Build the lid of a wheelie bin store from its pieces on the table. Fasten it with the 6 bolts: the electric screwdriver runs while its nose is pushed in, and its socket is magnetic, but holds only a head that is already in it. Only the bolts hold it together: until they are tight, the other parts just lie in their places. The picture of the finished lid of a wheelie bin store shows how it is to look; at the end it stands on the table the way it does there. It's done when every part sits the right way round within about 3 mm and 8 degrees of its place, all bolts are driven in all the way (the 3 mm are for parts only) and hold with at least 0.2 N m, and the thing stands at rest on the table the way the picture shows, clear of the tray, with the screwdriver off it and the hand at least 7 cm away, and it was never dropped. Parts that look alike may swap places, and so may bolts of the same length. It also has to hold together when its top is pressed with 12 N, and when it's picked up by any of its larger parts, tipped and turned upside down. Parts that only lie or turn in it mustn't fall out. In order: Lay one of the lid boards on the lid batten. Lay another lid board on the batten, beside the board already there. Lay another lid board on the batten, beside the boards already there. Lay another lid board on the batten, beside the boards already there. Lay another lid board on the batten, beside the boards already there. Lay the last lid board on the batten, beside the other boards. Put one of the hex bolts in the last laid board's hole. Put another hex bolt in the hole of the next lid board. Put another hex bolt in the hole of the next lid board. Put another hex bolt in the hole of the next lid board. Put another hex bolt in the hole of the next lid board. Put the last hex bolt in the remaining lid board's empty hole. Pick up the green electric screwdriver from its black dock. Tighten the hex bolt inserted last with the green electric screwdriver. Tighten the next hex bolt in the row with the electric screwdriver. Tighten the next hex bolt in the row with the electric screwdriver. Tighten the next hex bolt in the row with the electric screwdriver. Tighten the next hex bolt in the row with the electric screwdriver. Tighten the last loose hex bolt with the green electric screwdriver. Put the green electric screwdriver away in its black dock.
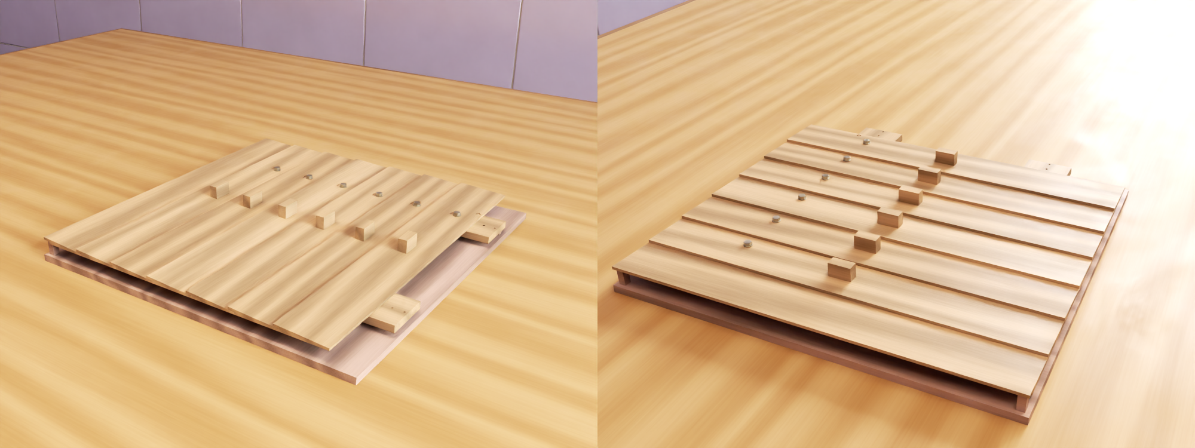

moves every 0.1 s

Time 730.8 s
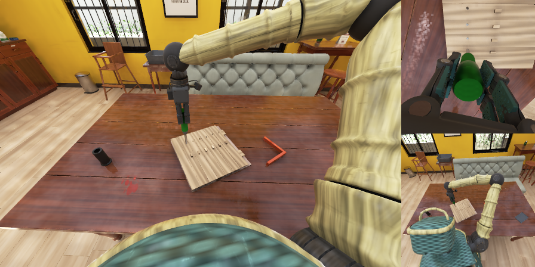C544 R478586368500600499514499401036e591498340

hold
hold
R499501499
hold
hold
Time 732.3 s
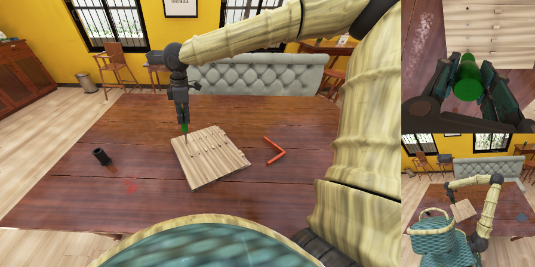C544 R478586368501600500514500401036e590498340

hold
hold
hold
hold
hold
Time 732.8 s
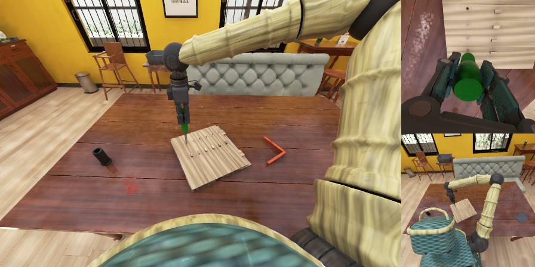C544 R478586368501600500514500401036e590498340

hold
hold
hold
R500500500
hold
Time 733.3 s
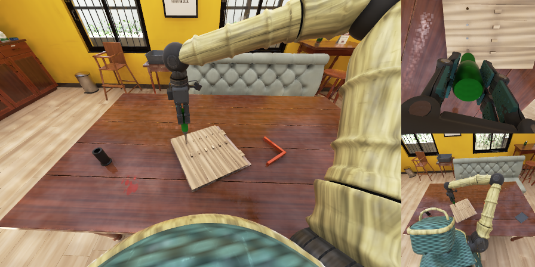C544 R478586368501600500514499401036e590498340

R500499500
hold
hold
R499500499
hold
R499500500
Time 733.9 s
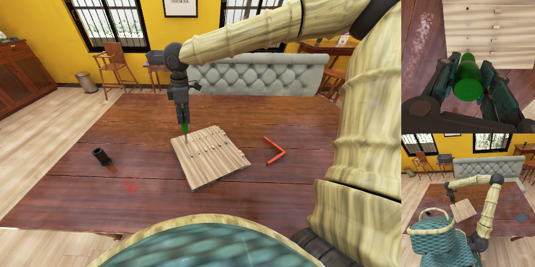C544 R478586368501600500514500401036e590498340

hold
hold
R499500499
hold
hold
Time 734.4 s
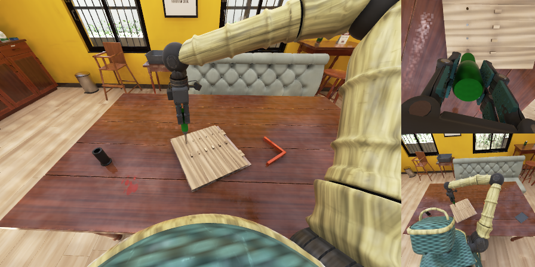C544 R478586368501600500514500401036e590498340

hold
hold
hold
hold
hold
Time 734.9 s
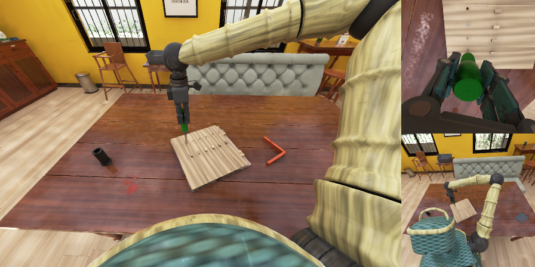C544 R478586368501600500514500401036e590498340

hold
hold
hold
hold
hold
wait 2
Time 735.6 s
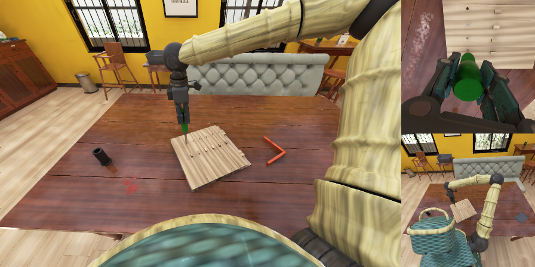C544 R478586368501600500514500401036e590498340

hold
hold
hold
hold
hold
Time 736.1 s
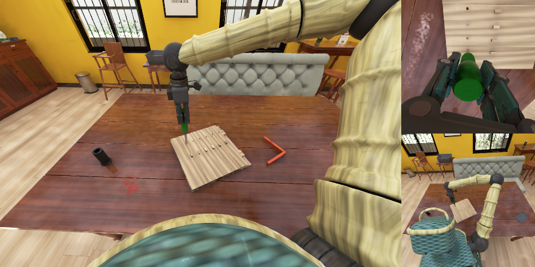C544 R478586368501600500514500401036e590498340

hold
hold
R500500500
R501499500
hold
R499499499
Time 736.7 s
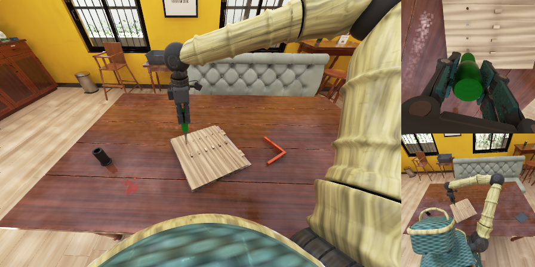C544 R478586368500600500514500401036e591498340

hold
hold
hold
R500500500
R500500500
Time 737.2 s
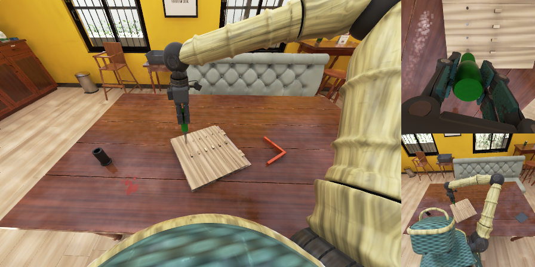C544 R478586368500600500514500401036e591498340

R500501500
hold
hold
hold
hold
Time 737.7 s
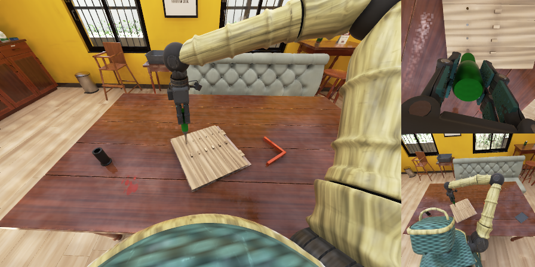C544 R478586368501600500514500401036e591498340

hold
hold
hold
hold
hold
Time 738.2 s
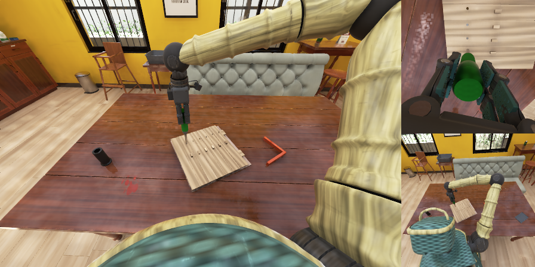C544 R478586368501600500514500401036e591498340

hold
hold
hold
hold
hold
hold
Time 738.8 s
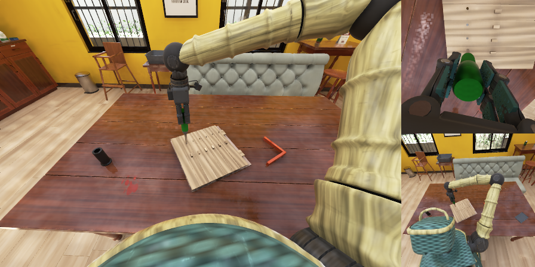C544 R478586368501600500514500401036e591498340

hold
hold
hold
hold
hold
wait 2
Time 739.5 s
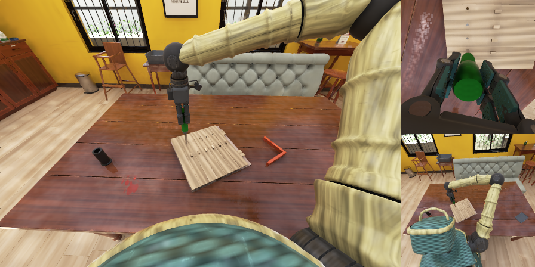C544 R478586368501600500514500401036e591498340

hold
hold
R500500500
hold
hold
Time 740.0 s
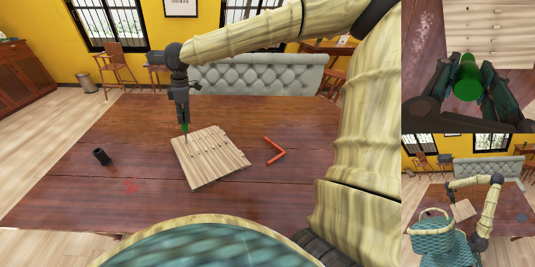C544 R478586368500600500514500401036e591498340

R499500499
R498500499
hold
hold
hold
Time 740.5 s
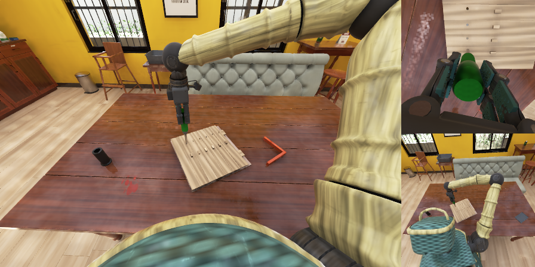C544 R478586368501600500514500401036e590498340

hold
R500500499
hold
hold
hold
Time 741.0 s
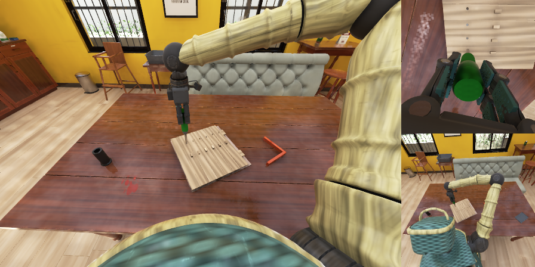C544 R478586368501600500514500401036e590498340

hold
hold
hold
hold
hold
hold
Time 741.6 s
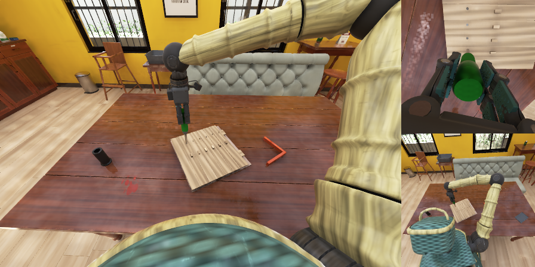C544 R478586368501600500514500401036e590498340

hold
hold
hold
hold
hold
